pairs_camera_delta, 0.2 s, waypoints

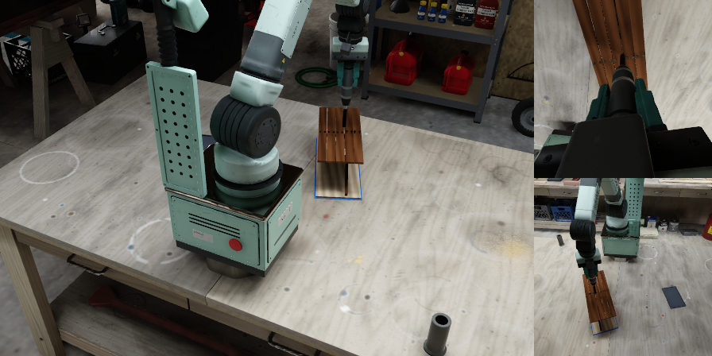R 228 -274 1607, 1 81 58, 100 3 -7, 31. Camera 1003, -1 -81 -58

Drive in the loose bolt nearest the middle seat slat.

position x=+0 y=-1 z=-1 grip=-31
